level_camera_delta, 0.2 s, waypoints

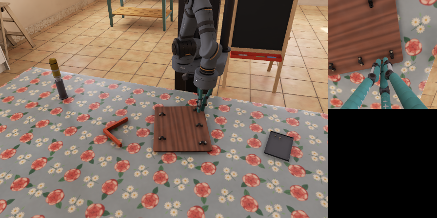R 163 718 949, -7 100 0, -50 -4 86, 10. Base. Camera 766, -1 60 80, 100 1 0

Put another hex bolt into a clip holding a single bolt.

R507500525500500500498 B500500500
